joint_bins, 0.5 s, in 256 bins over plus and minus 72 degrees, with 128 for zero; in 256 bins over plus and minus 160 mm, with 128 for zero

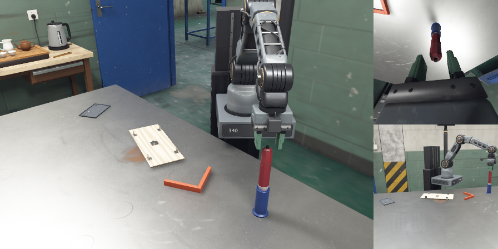R joints 0 27 88 0 65 0, 555 4 1009, -1 0 -100, -2 100 0, 46. Torso joints 480. Base. Camera 1337 -185 1477, -88 -4 -47, -3 100 -2

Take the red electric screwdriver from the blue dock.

128 134 134 128 117 128 125 128 128 128 128
